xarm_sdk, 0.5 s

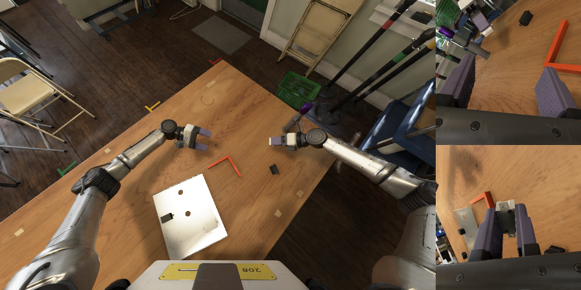R 489 -276 123, 20 73 -65, 20 -68 -71, 18. L 474 54 159, -25 -95 -16, -48 27 -83, 72. Base. Head 0 69. Camera 216 0 776, 36 0 -93, 0 -100 0
right.set_servo_cartesian([489.3, -276.4, 122.8, -132.6, -16.5, -0.7])
right.set_gripper_position(165)
left.set_servo_cartesian([474.2, 54.2, 159.0, -100.9, -32.0, 171.0])
left.set_gripper_position(651)
base.move(0.0, 0.0, 0.0)
head.move(0.1, 68.8)

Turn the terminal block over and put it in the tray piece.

right.set_servo_cartesian([463.8, -159.7, 150.7, -110.6, -43.7, -0.8])
right.set_gripper_position(0)
left.set_servo_cartesian([471.2, 1.7, 166.3, -90.1, -30.0, 164.8])
base.move(-0.1, 0.1, 0.0)
